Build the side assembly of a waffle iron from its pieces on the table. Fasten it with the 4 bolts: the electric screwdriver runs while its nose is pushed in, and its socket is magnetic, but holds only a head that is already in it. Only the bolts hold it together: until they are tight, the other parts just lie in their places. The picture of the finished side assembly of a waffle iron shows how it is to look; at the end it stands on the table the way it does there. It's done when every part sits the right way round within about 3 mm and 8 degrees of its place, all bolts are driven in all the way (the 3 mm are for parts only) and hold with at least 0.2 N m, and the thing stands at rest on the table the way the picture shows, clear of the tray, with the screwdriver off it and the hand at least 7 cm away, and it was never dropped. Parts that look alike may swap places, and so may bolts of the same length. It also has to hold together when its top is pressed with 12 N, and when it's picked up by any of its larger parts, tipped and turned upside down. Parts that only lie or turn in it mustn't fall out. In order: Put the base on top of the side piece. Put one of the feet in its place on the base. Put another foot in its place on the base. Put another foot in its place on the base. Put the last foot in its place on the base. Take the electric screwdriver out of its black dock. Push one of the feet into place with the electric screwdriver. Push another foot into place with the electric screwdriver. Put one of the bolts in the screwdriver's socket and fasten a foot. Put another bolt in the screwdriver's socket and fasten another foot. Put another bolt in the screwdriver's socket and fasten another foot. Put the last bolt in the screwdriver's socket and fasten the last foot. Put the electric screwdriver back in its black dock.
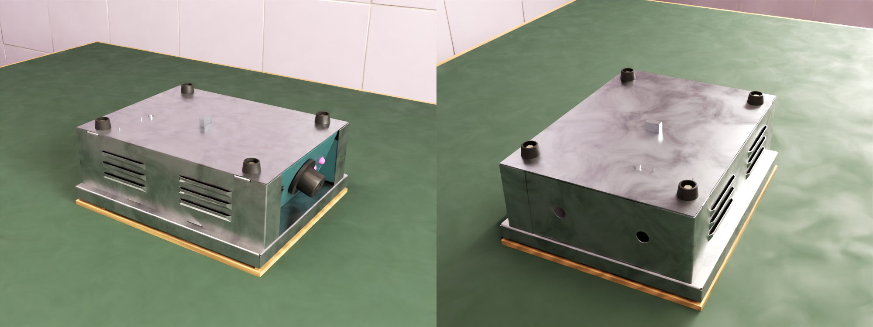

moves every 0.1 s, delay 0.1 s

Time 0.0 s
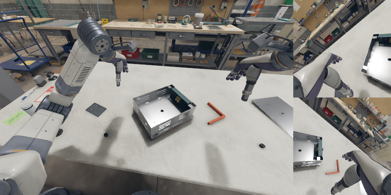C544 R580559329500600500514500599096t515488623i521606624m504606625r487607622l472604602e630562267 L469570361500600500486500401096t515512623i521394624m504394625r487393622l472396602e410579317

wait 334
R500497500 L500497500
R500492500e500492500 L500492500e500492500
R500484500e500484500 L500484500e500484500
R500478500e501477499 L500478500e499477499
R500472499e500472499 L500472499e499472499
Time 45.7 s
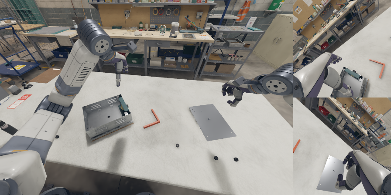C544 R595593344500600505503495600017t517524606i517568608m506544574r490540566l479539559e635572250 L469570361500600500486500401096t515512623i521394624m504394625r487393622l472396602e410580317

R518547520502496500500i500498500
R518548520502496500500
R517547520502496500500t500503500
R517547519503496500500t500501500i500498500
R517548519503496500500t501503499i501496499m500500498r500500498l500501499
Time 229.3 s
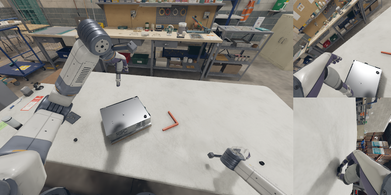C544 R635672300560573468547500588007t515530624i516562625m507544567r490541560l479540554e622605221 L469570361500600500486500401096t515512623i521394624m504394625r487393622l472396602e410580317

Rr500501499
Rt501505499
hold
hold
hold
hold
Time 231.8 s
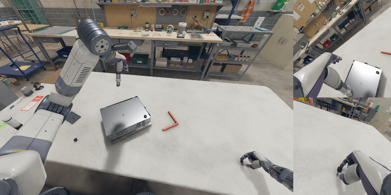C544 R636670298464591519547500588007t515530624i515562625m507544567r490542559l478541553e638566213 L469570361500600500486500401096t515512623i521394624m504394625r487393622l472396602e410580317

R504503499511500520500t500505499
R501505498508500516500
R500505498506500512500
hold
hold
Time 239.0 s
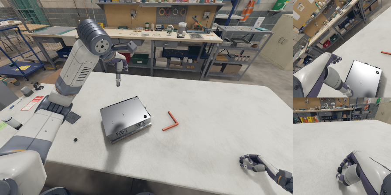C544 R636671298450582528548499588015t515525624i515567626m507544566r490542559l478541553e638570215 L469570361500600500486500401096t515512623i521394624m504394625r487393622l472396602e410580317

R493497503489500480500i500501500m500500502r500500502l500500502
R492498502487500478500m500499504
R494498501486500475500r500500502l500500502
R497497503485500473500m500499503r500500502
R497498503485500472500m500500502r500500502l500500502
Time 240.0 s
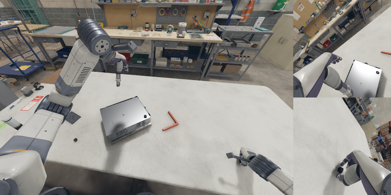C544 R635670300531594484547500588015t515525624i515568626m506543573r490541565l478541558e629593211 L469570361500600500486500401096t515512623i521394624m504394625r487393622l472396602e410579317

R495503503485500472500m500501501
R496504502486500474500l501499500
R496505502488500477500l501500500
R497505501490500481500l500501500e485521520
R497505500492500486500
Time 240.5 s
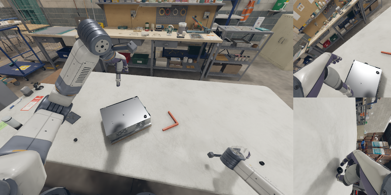C544 R634671300565568466547500588016t515525624i515568626m506544574r490540566l479539560e619609222 L469570361500600500486500401096t515512623i521394624m504394625r487393622l472396602e410579317

R499503500495500491500
hold
Rl500499500
hold
hold
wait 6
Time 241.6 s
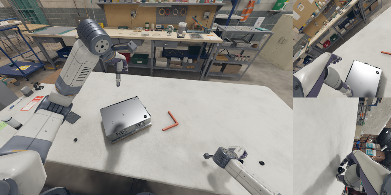C544 R634671300570562463547500589016t515525624i515568626m506544574r490540566l479539560e618611224 L469570361500600500486500401096t515512623i521394624m504394625r487393622l472396602e410579317

Rt500505500i500494500
hold
Rt500505500
Rt500503499i500495499r500501499
Rt500506499i501493498m500500497r500500497l501501498
Rl501500497
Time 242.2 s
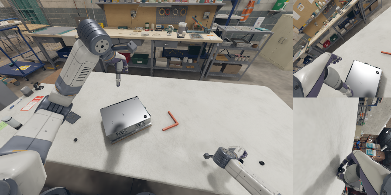C544 R634671300570562463547500589007t515530624i515561625m506544574r490540565l479539559e618611224 L469570361500600500486500401096t515512623i521394624m504394625r487393622l472396602e410579317

Rm500500497r500500497l501500497
Rm500500497r500500497l500500497
Rm500500497r500500497
Rm500500497r500501498l500501498
Rm500500497r500501498
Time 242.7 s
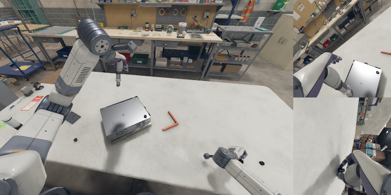C544 R634671300570562463547500588007t515530625i516561625m506544568r490541560l479540555e618611224 L469570361500600500486500401096t515512623i521394624m504394625r487393622l472396602e410579317

Rl500501499
Rt501506498r500501499
hold
hold
hold
hold
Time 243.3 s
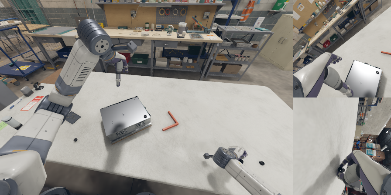C544 R634671300570562463547500589006t515531624i516561625m506544567r490541559l479541554e618611224 L469570361500600500486500401096t515512623i521394624m504394625r487393622l472396602e410579317

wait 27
R495494502500500502500
R487486504500499504500
R473481507501497508500
R460481510501496511500
R450484512501495514500
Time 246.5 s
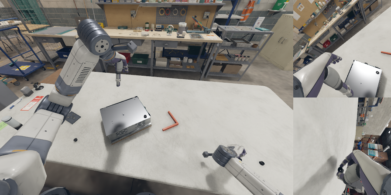C544 R627667302566567466544502590006t515531624i516561625m506544567r490541559l479541554e618611224 L469570361500600500486500401096t515512623i521394624m504394625r487393622l472396602e410579317

R446487513500495515500e491510511
R446490513500494515500
R446491513501494515500
R446492512501495515500
R447493511501495515500
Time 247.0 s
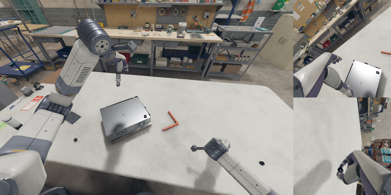C544 R600661308551582472534511593006t515531624i516561625m506544567r490541559l479541554e612617230 L469570361500600500486500401096t515512623i521394624m504394625r487393622l472396602e410579317

R447493512501495515500
R448493512501494515500
R446493512501494515500e480513517
R446493511501495515500
R447493511500495514500
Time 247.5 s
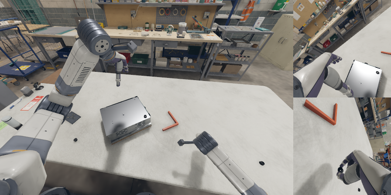C544 R574658314532592477522517596006t515531624i516561625m506544567r490541559l479541554e602624237 L469570361500600500486500401096t515512623i521394624m504394625r487393622l472396602e410579317

R447492510500495514500
R447492510501494515500
R447492510501495515500i500496499
R447492510501495515500
R446491510501495514500
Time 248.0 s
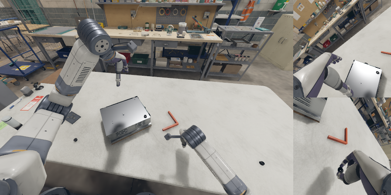C544 R547655319510597479509520598006t516531624i516561625m506544567r490541559l479541554e588630244 L469570361500600500486500401096t515512623i521394624m504394625r487393622l472396602e410579317

R446491510501495514500t501505499i501495499
R446491509501495514500e474505513
R446491508501495515500
R448491508501495515500e478502512
R447491507501494515500e489498519
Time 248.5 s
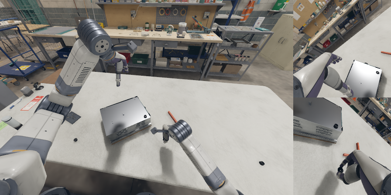C544 R520650323489597481496519598006t516531624i516561626m506544567r490541559l479541554e575632251 L469570361500600500486500401096t515512623i521394624m504394625r487393622l472396602e410580317

R448490508501494514500e501491527
R447490508501495515500e506487532
R447489508501495515500e501487531
R447490507501495515500t500505499
R447489507501495515500e478498513
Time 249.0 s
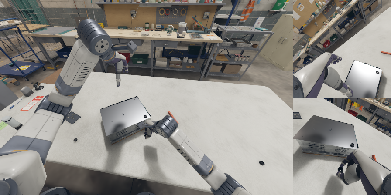C544 R493645326468593480482515597006t516531624i516561626m506544567r490541559l479541554e573627264 L469570361500600500486500401096t515512623i521394624m504394625r487393622l472396602e410579317

R446490507501495516500
R446489508501495516500
R446490507501494516500
R446490507501495515500
R449492507502495514500e477495511
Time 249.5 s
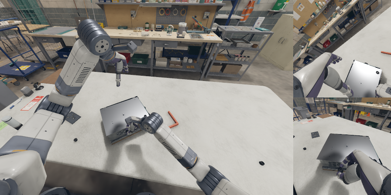C544 R466640330447582476470508595006t516531624i516561626m506544567r490541559l479541554e558627268 L469570361500600500486500401096t515512623i521394624m504394625r487393622l472396602e410580317

R454494506502496514500e488490518
R465499505501496511500e497488520
R474502504500497509500e499489517
R485503503
R494502501501500503500
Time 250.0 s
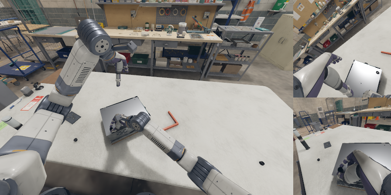C544 R447638332435571473463501593006t516531624i516561626m506544567r490541559l479541554e554623276 L469570361500600500486500401096t515512623i521394624m504394625r487393622l472396602e410579317

Re502499501
hold
hold
hold
hold
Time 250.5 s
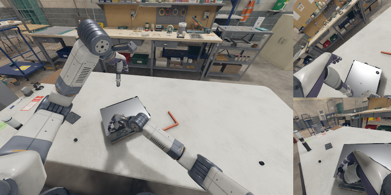C544 R446639332434570474463500593006t516531624i516561626m506544567r490541559l479541554e554623276 L469570361500600500486500401096t515512623i521394624m504394625r487393622l472396602e410580317

hold
R500500500
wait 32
R500502500
R500504500e503498504
R500506500
R500507501e505496506
